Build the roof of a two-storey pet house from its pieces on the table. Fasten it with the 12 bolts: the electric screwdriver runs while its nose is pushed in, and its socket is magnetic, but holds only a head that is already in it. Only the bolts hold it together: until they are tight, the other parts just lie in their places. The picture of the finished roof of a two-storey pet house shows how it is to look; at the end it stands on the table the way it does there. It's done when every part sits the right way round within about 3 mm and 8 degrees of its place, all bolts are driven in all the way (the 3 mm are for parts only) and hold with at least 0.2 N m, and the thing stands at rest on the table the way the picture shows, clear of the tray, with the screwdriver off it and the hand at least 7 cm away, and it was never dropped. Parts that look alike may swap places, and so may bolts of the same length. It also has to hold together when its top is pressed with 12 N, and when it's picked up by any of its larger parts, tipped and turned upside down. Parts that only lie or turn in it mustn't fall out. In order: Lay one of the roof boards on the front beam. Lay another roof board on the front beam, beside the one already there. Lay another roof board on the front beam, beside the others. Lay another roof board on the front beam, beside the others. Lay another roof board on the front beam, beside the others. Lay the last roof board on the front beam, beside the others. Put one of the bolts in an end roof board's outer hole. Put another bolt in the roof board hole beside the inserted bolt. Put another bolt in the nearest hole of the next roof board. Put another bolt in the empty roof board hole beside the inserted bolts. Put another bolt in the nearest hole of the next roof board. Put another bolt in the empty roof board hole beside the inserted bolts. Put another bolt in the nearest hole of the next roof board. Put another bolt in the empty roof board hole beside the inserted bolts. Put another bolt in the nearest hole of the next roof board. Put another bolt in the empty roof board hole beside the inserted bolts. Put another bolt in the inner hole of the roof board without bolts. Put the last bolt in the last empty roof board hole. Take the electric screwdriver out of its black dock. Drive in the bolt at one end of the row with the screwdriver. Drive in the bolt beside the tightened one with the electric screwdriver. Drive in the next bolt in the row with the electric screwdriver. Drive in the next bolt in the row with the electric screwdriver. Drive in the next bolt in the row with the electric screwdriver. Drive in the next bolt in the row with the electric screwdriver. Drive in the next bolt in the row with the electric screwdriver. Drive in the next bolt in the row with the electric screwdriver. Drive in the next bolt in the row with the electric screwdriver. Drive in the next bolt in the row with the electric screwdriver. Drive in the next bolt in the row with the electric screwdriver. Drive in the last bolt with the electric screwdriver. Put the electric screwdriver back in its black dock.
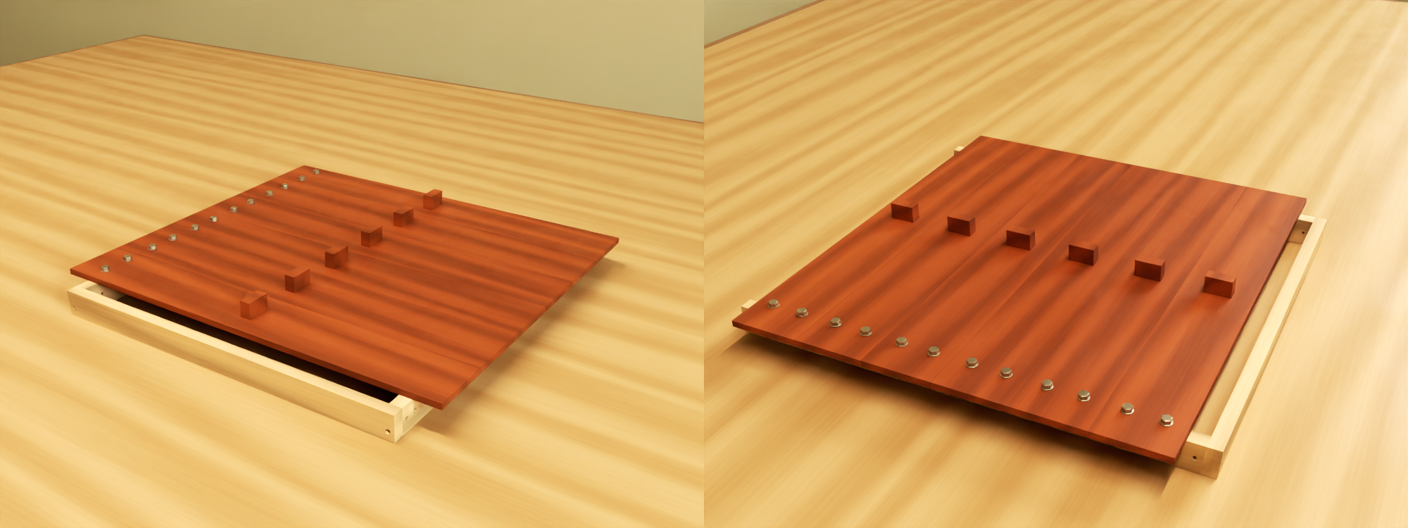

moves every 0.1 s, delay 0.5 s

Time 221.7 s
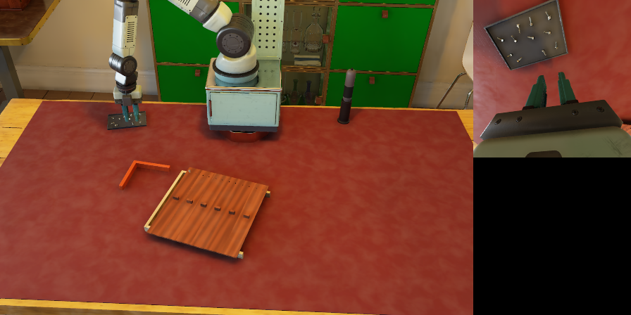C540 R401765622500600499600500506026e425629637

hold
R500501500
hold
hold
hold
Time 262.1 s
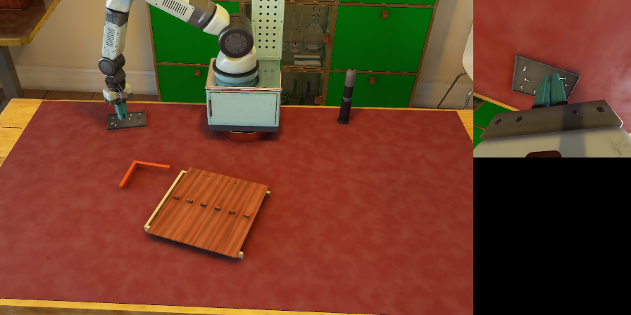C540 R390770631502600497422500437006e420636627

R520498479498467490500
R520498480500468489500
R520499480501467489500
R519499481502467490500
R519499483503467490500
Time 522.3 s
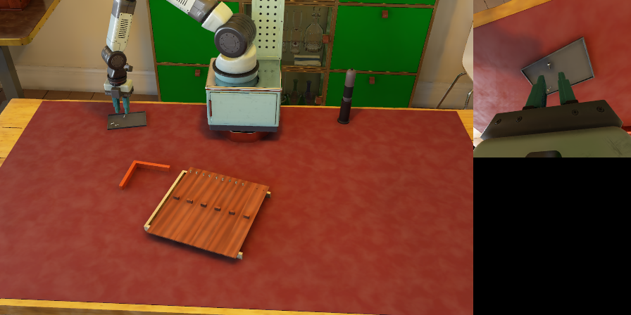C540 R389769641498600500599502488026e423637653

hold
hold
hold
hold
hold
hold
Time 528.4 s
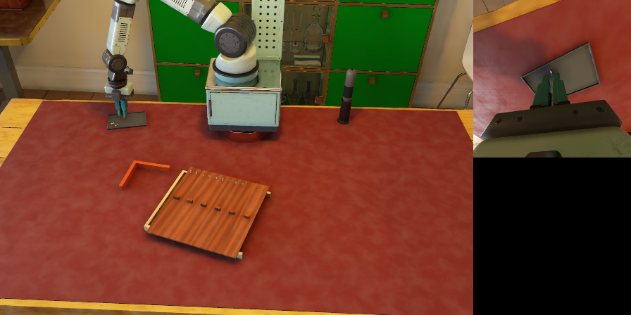C540 R388773644498600500599502487010e421641654

hold
hold
R500500500500500500490
hold
hold
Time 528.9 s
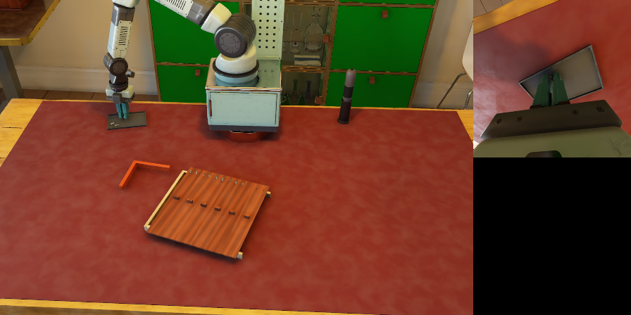C540 R388777645498600500599502485010e419643653

hold
hold
hold
R501500499
R501499496
R501499493
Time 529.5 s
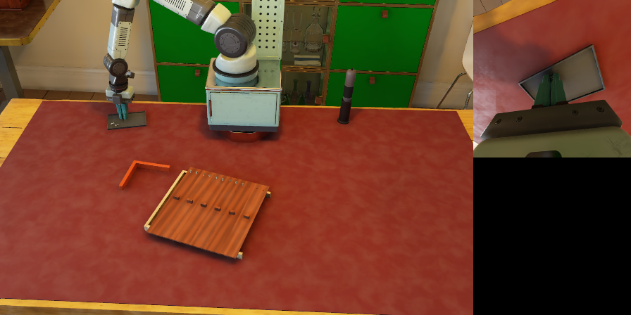C540 R388778645498600500599502485006e419644653

R502500492
R502501493
R501501496
R500501499500500500514
R500501500500500500505
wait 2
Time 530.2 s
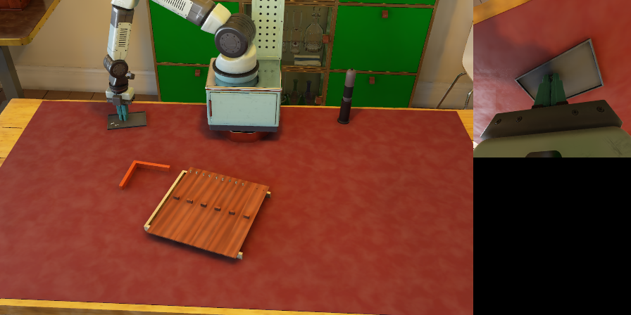C540 R388778642498600500599502485006e419643651

R499500500
hold
hold
R501500503
R501499506
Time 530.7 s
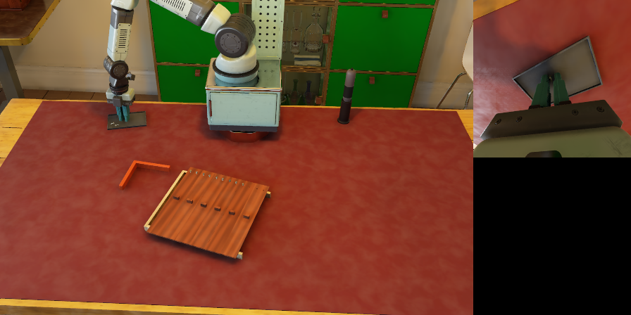C540 R389778641498600500599502485011e418643650

R501499508
R501499507
R502499507
R501500507
hold
R500502501
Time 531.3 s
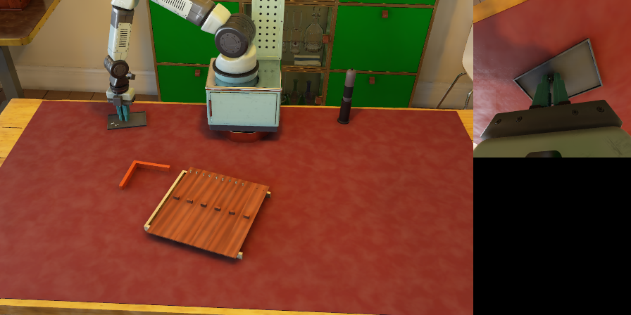C540 R389778642498600500599502485011e419643651

R501501500500500500489
hold
hold
hold
hold
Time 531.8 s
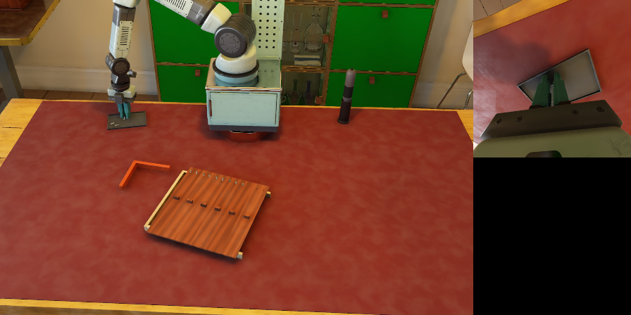C540 R389778646498600500599502485011e419643654

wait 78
R500499500
R500492498
R502483493501500500500
R507480482502499500500
R514482469503497499500
R519487460505494499500e502482451
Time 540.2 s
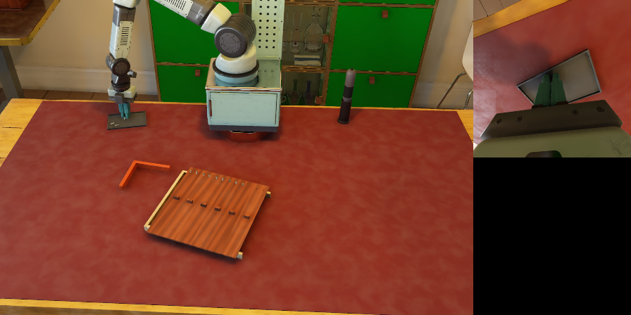C540 R390778646498600500599502485006e419643653

R522491455508491499500
R525494454511488499500
R526496455513486499500
R528497456514484500500
R528497460514484501500
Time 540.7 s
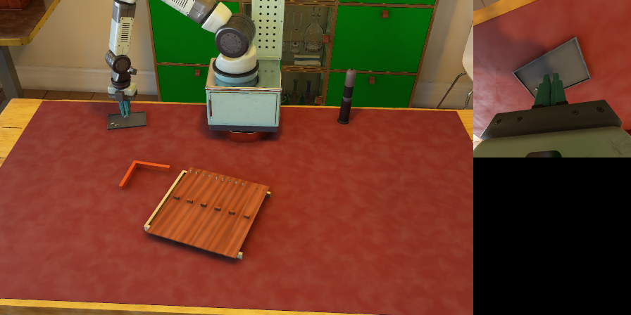C540 R393770638498600502599502487006e422635645

R530497458515484502500
R530497459515484503500
R532497458515483505500
R533497458514483505500
R535497459514483506500
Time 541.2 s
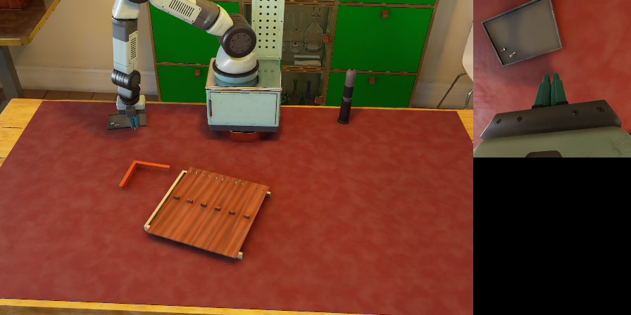C540 R406767615496598521600502509006e427631604

R537496459514483507500
R537496463513483508500
R538496464512483508500
R538496466512483509500
R541496465512483510500
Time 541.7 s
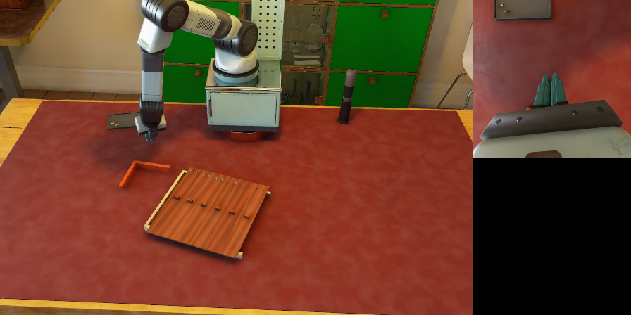C540 R423766593480588543592502539006e453635565

R542495466511483510500
R543494467510483511500
R545494469509483512500e552519495
R546495470509484513500
R547495472508484513500
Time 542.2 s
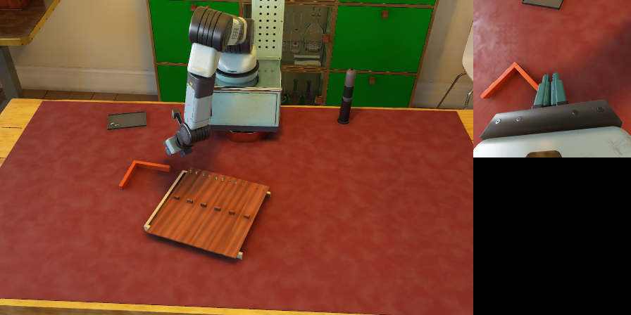C540 R441764575456574551577502564006e485641548

R547495474507483513500
R548496476506484513500
R550497478505486512500
R550500480503488510500
R546504482502491507500
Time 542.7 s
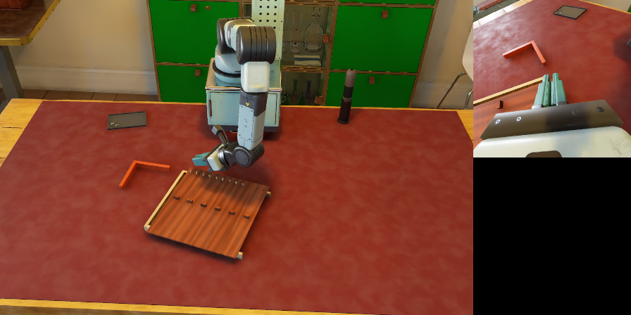C540 R467761557425549544551501586006e514651544

R539508486501494505500
R530511490501497503500
R519514494
R509514497
R503509499
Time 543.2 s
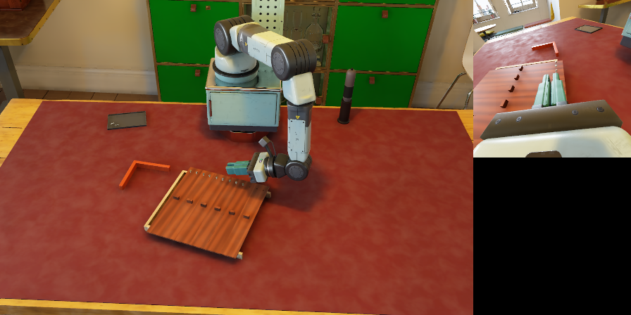C540 R494759545407527525526501597006e540664549

R500503500
hold
hold
hold
hold
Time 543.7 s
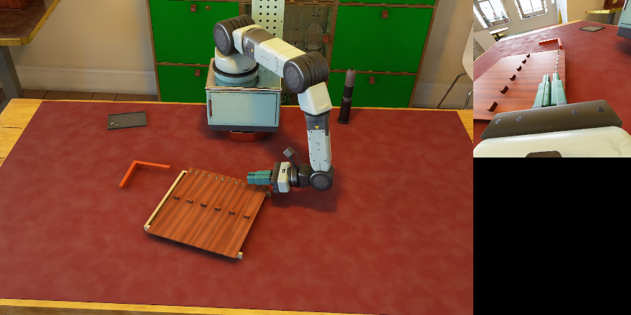C540 R508765540404522520520500598006e547676552

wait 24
R500502499
R500503499
R500504499
R500504499
R499503500
R499502500
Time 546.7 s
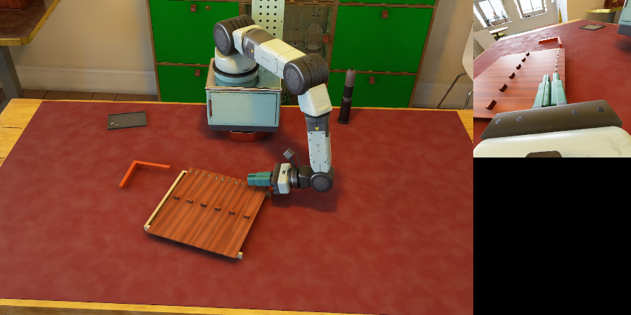C540 R508765540404522520520500598006e548676552

R500502500
R500502500
R500502500
R500502500
hold
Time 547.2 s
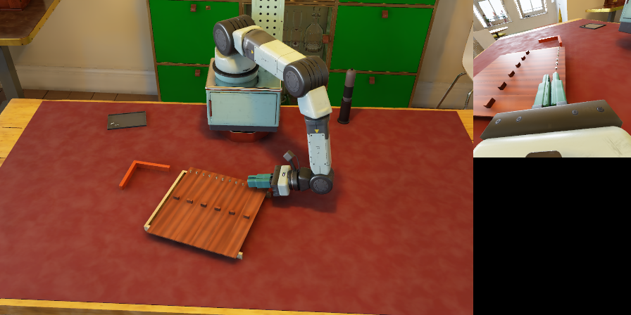C540 R508767540404522520520500598006e547678551

hold
hold
hold
hold
hold
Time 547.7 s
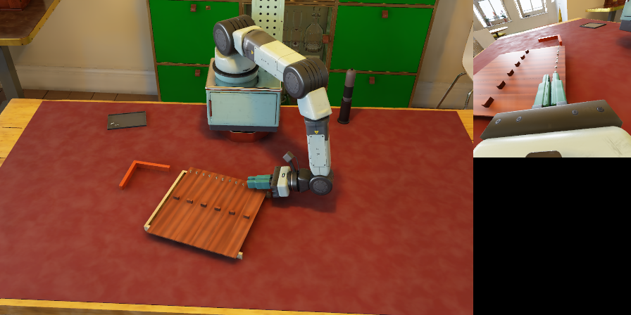C540 R508768540404522520520500598006e547679551

hold
hold
hold
hold
hold
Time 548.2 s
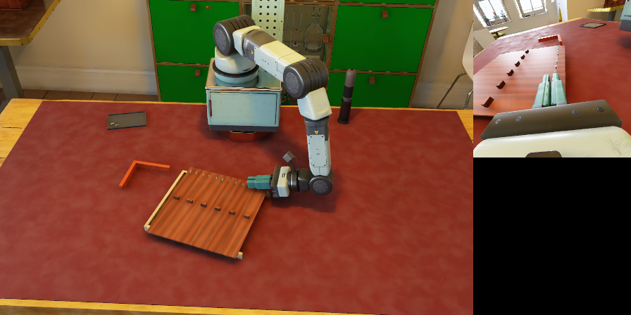C540 R508768540404522520520500598006e548679551

hold
hold
hold
hold
hold
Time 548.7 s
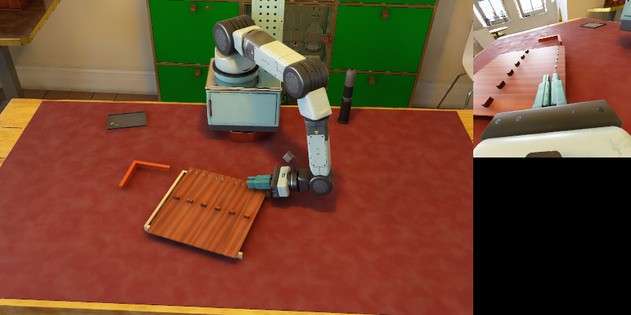C540 R508768540404522520520500598006e548679551

hold
hold
hold
hold
hold
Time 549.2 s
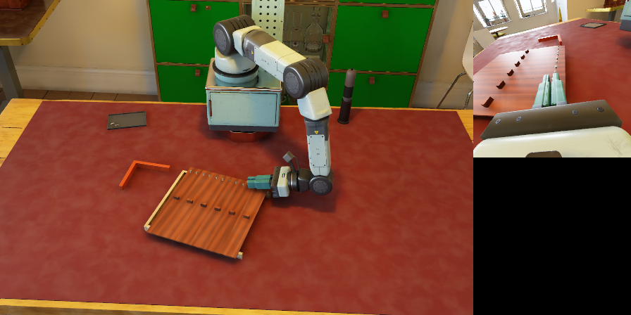C540 R508768540404522520520500598006e548679551

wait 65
R500501500
R500502500
R500503500
hold
R500501500500500500514
R500500500500500500506
hold
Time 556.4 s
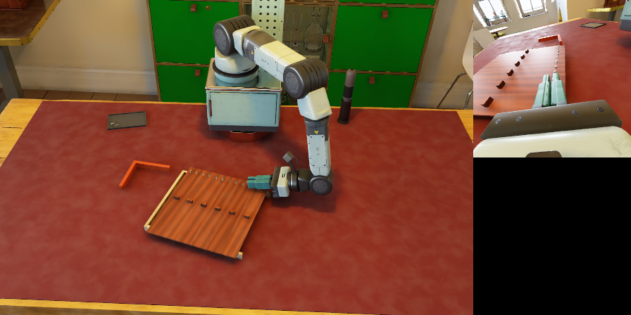C540 R508769540404522520520500598006e548679551

hold
hold
hold
R499496500500500500514
R497488500
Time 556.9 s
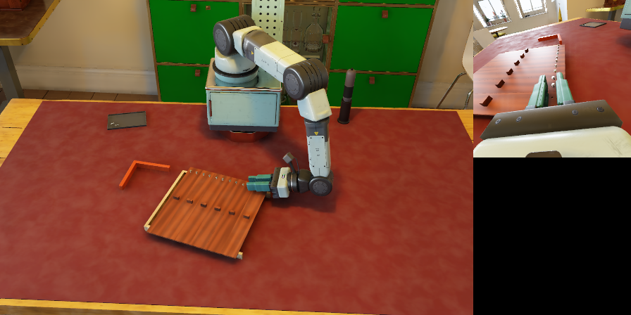C540 R508769540404522520520500598020e548680551

R489482502499502499500
R476482506499507496500
R464487511497514493500
R458493514495522489500
R460498515494527486500
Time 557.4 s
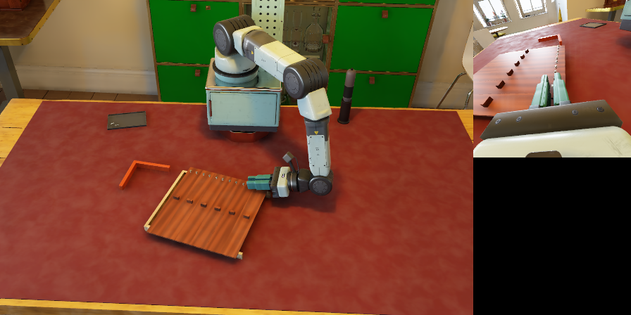C540 R507769540404522520520500598012e547679551

R466501514492530486500
R473502513491532489500
R476502512491533491500
R478502511490533492500
R479502509489532493500
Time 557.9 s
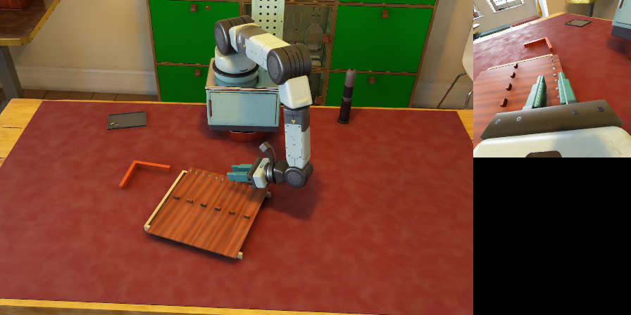C540 R493761544413533536539501592026e534665546

R479502509489533494500e442485507
R479502509488533496500
R478502510488533498500
R480502509488532499500
R479502509487533501500
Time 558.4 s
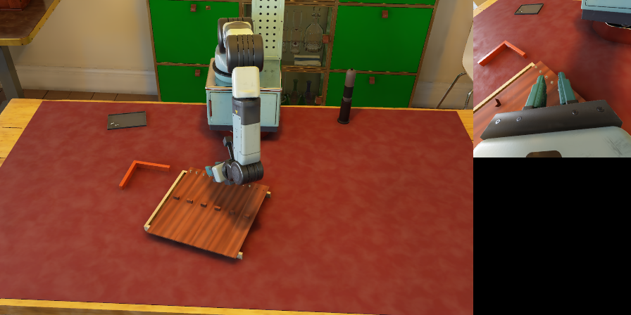C540 R477762550458558570587501550026e504654542

R478502508487533502500
R477502507488532503500
R476502507489532505500
R476502507490532506500
R475501509490532508500
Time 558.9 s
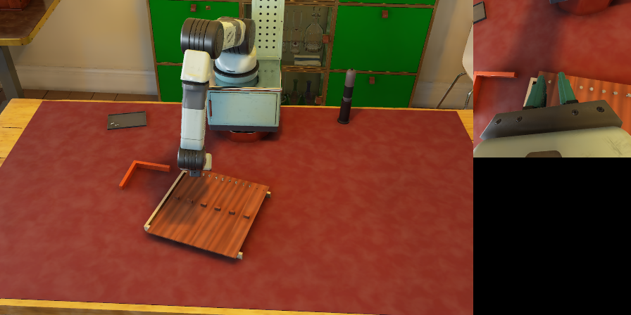C540 R467763554500573568600501498026e476646547

R475501510491532509500
R475500511492533510500
R474500512493533510500
R474500513495532511500
R474500514496532512500
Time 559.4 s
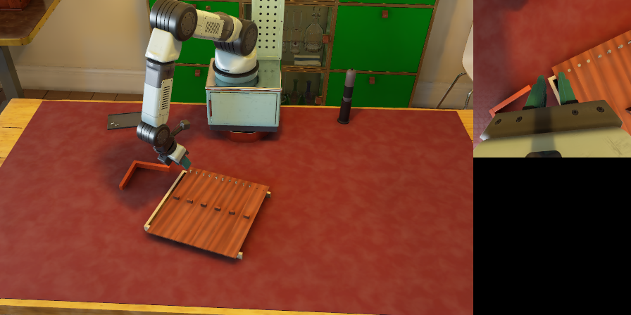C540 R453764559529588538577502436026e457638560

R473500515498532513500
R474500515499532512500
R475500516500532511500
R474500518502533510500
R475501519503533509500
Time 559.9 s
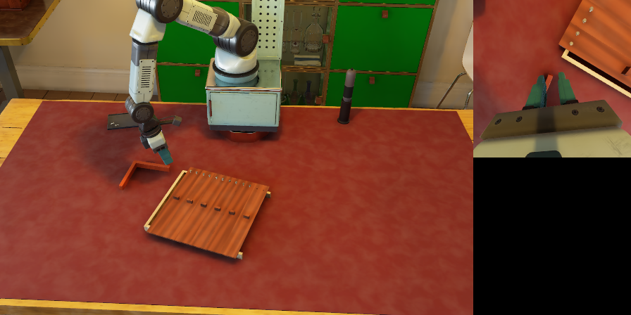C540 R441764564527596511533502406026e446631574

R476501520503533507500
R477501521503533504500
R477500522502535502500
R477500522501535501500
R478500522500534501500
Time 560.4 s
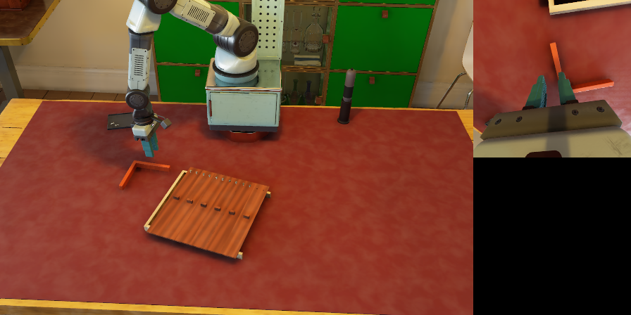C540 R426764573508600499472501404026e443627581

R479500522500534501500
R479500522500534500500
R480499522500534500500
R480499524500535500500
R481500524500534500500
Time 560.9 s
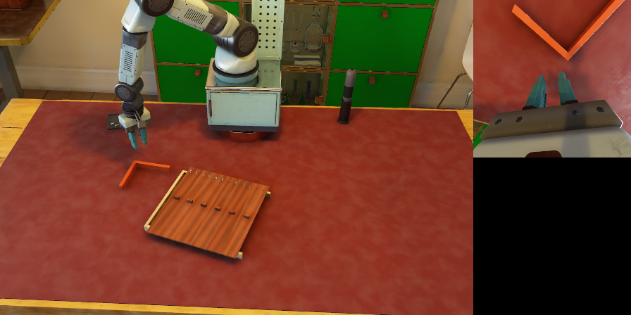C540 R412765585501600501417501445026e441629582

R480501525500535500500
R482501525500534500500
R480501527500534500500
R478502531500534500500
R477503535501533500500
